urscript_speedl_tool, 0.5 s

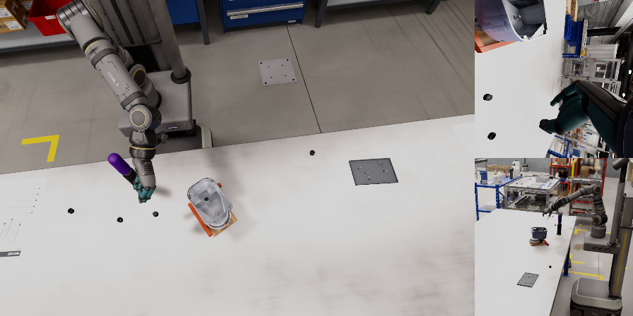R -303 681 245, -57 75 -32, 49 0 -87, 20, tips 12 17 104, 13 62 106, 5 37 62. Base. Camera 870, -4 89 46, 100 4 0

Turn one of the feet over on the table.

speedl(in_tool([0.002, 0.001, -0.001, 0.00, 0.00, 0.00]), a=5)
rq_move(193)
set_thumb([0.000, 0.000, 0.000])
set_index([0.000, 0.000, 0.000])
set_middle([0.000, 0.000, 0.000])
set_base([-0.002, -0.023, 0.000])
